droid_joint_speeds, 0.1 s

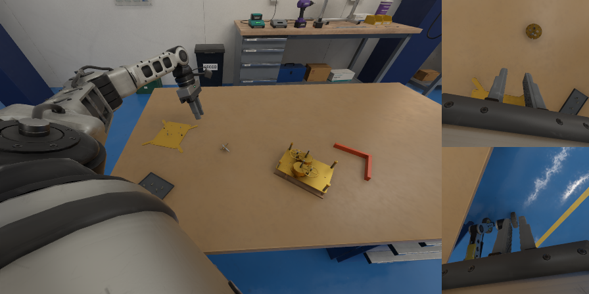R joints 90 63 -79 107 93 -101 43, 419 -300 237, 0 0 -100, 0 -100 0, 14. L joints 58 68 -53 61 96 -91 -69, 455 497 132, 6 -33 -94, -85 -51 13, 28. Torso joints 393. Base. Head 42 45. Camera 100 55 509, 52 48 -71, 67 -74 0

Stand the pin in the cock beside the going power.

[0.00, 0.01, 0.00, 0.01, 0.00, 0.00, 0.00, 0.88, -0.10, 0.02, 0.05, 0.02, 0.14, 0.06, 0.60, 0.74, 0.000, 0.000, 0.000, 0.00, 0.00, 0.00]
